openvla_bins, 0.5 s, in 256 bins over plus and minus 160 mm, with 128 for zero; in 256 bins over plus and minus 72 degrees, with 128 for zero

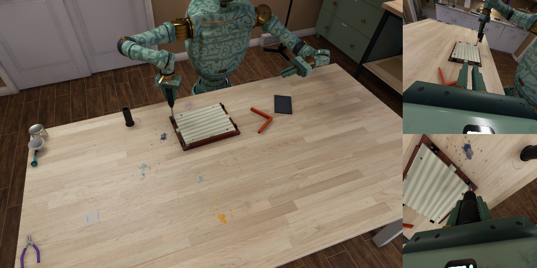R -152 -182 1318, 1 67 75, -98 -15 15, 33. L 414 -301 1348, -91 40 -2, -32 -70 64, 11. Base. Camera 1030, -1 -67 -74

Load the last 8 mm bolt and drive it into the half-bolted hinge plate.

128 130 130 128 128 128 0 128 128 128 128 128 128 25 128 128 128
